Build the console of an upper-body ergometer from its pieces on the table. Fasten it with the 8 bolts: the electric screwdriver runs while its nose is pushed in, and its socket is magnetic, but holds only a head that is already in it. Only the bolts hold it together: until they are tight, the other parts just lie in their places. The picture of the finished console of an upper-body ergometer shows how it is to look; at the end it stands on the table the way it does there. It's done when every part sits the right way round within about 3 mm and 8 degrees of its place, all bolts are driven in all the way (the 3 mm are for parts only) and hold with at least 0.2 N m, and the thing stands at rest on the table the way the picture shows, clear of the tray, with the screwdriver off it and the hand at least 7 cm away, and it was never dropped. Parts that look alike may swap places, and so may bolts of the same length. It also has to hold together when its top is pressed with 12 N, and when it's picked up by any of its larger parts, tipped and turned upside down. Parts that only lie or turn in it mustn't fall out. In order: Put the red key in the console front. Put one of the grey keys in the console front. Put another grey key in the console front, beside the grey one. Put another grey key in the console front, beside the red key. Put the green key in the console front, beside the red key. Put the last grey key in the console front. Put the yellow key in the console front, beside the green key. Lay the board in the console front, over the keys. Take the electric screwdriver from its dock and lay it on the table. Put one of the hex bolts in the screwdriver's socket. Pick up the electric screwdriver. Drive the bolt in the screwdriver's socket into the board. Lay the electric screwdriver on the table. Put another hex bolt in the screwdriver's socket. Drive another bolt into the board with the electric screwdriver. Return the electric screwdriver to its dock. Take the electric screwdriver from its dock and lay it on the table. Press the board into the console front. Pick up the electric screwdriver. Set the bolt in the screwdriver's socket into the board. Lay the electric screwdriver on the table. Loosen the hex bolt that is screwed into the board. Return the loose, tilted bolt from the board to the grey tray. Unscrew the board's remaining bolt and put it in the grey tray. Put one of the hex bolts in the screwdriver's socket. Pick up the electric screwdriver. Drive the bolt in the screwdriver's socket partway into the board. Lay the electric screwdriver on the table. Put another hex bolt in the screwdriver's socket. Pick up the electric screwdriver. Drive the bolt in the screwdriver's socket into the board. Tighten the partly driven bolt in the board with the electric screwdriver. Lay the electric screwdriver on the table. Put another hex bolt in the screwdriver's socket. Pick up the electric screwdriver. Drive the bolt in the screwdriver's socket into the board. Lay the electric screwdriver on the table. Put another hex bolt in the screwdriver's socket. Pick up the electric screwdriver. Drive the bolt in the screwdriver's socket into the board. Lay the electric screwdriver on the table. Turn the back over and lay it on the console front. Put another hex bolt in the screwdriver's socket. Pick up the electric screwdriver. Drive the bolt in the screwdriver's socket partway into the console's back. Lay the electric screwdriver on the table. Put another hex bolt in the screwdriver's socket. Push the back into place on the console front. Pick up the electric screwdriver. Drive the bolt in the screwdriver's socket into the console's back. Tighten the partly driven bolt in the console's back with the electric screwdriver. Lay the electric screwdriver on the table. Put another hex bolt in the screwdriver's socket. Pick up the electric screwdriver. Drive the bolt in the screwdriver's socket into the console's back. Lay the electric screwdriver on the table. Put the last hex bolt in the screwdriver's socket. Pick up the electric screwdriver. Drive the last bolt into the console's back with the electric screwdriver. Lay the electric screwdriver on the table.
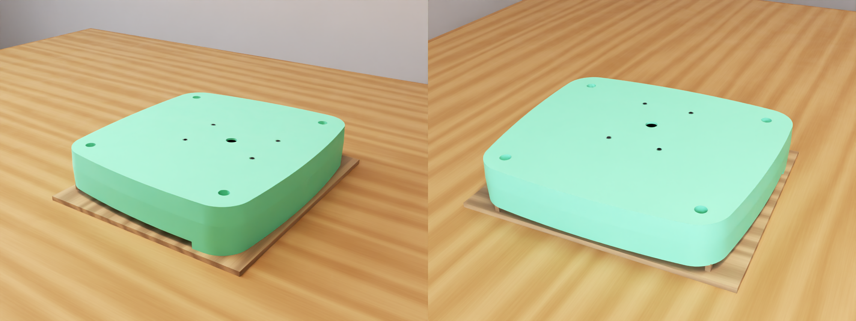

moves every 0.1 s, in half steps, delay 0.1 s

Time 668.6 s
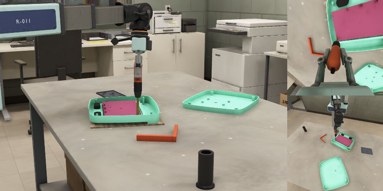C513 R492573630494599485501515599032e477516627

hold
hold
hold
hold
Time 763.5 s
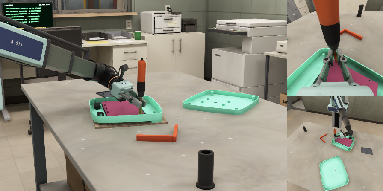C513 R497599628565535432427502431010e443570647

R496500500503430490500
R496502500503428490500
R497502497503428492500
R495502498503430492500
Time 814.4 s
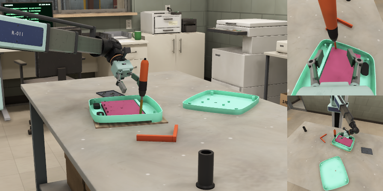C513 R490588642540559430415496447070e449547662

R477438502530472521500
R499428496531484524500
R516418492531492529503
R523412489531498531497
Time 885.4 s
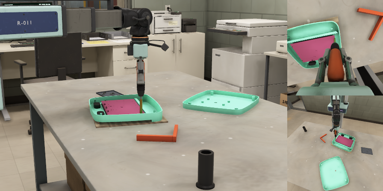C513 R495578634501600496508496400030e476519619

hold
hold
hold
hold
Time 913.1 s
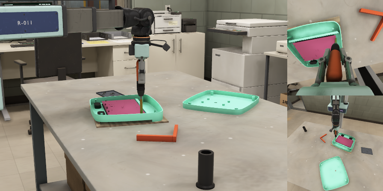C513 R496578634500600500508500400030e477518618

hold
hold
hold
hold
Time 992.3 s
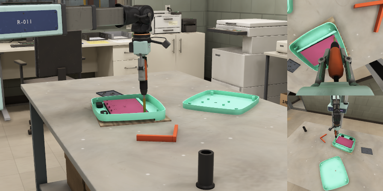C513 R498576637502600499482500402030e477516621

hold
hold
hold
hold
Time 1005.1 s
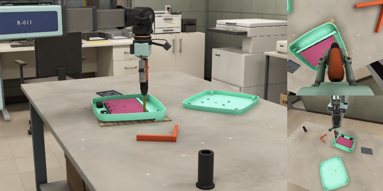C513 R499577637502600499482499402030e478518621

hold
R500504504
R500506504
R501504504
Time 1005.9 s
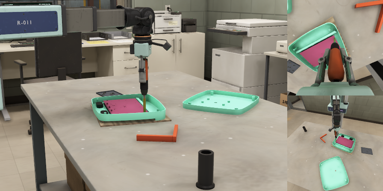C513 R499578637502600499482499402029e478518621

hold
hold
hold
hold
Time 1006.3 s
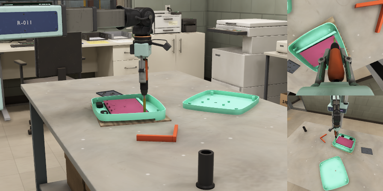C513 R499578637502600499482499402030e478518621

hold
hold
R500504504
hold
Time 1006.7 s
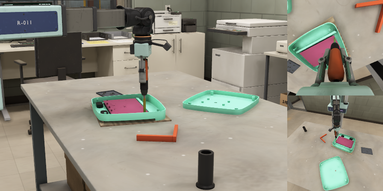C513 R499578637501600499482499402030e478518622

hold
R502504506
hold
R501504504
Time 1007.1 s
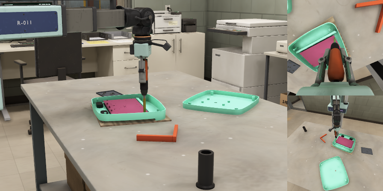C513 R499578637502600499482500402029e478518621

hold
hold
hold
hold
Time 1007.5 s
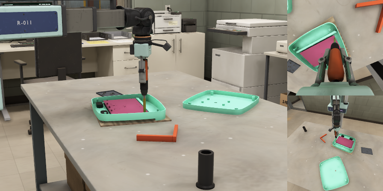C513 R499578637502600499482500402030e478518621

hold
hold
hold
hold
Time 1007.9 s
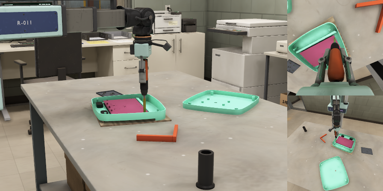C513 R499578637501600500482500402030e478518621

hold
R501504504
hold
R501502504
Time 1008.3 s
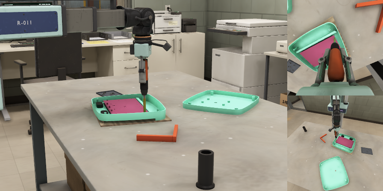C513 R499578637502600500482500402029e478518621

hold
hold
hold
hold
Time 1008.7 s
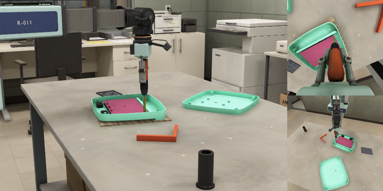C513 R499578638501600500482500402029e478518621

hold
R501504504
hold
hold
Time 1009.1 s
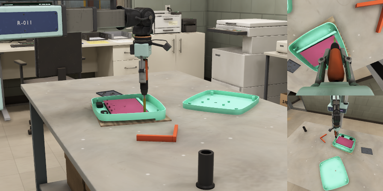C513 R499578638501600500482500402030e478518621

hold
R501504502
hold
hold
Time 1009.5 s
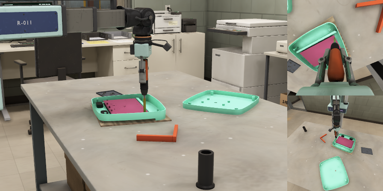C513 R499578638501600500482500402029e478519621

R501506502
R501502502
R501502502
R501504502498500501500
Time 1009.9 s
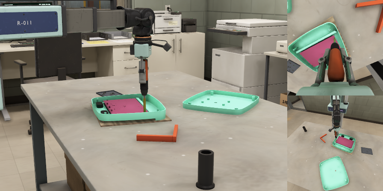C513 R499578638501600500482500402030e478519621

hold
R501504502
hold
hold
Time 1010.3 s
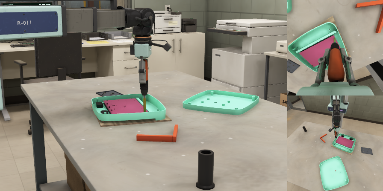C513 R499578638501600499483500401030e478519621

R501504502
hold
hold
R501504502
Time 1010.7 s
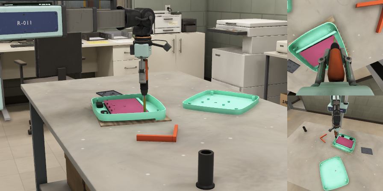C513 R499578638501600500482500402030e478519621

R501502502
hold
hold
hold
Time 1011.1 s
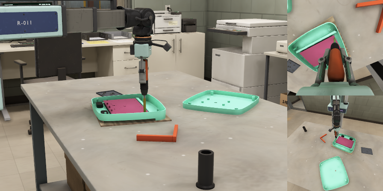C513 R499578638501600500482500402030e478519621

hold
hold
hold
hold
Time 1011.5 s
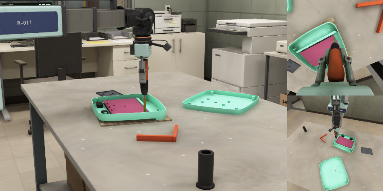C513 R499578638501600500482500402030e478519622

hold
R500504500
R500504500
hold
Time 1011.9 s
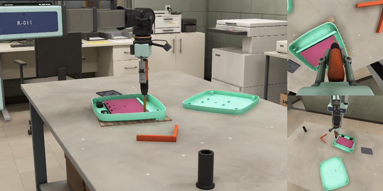C513 R499578638501600500482500402030e478519622

hold
R500504500
hold
R500504500
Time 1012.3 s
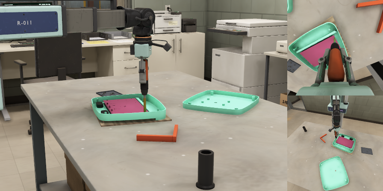C513 R499578638501600500482500402030e478519621

R500504500
R501506502
hold
hold
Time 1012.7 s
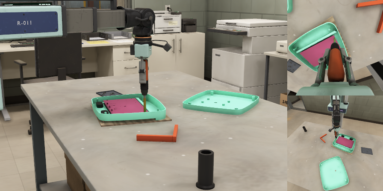C513 R499578638501600501482501402030e478519621

R501506502
hold
hold
hold
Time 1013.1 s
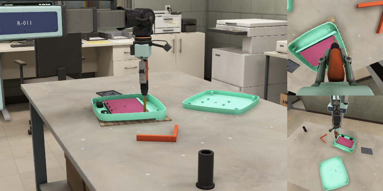C513 R499579638501600500484500401029e478519621

hold
hold
hold
R502506499
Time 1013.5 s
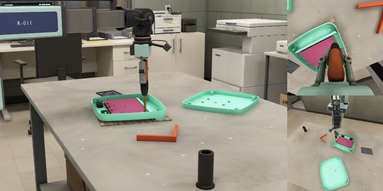C513 R499579638503600499484499401030e478519622

hold
hold
hold
R503506501
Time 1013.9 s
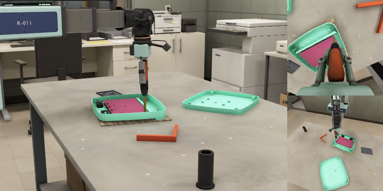C513 R499579638503600500482500402030e478519622

hold
hold
hold
hold
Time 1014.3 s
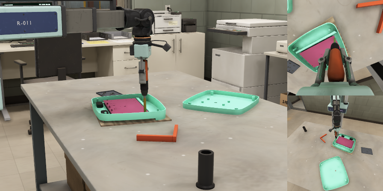C513 R499579638502600499482500402030e478519622

hold
hold
hold
hold
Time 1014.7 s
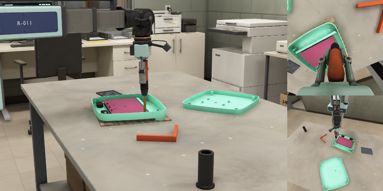C513 R499579638502600499482500402030e478519622

hold
hold
hold
hold
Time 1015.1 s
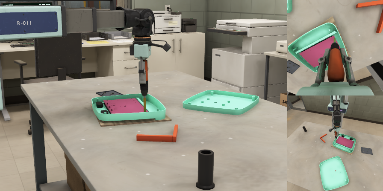C513 R499579638502600499482500402030e478519622

hold
hold
hold
hold
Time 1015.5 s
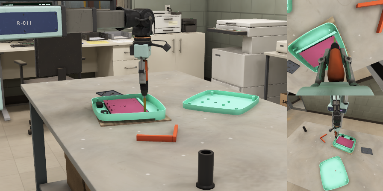C513 R499579638502600499482500402030e478519622

hold
hold
hold
hold
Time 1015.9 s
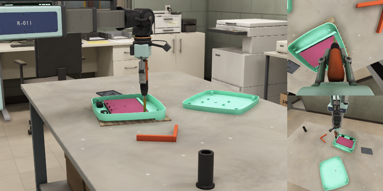C513 R499579638502600499482500402030e478519622

hold
hold
hold
hold
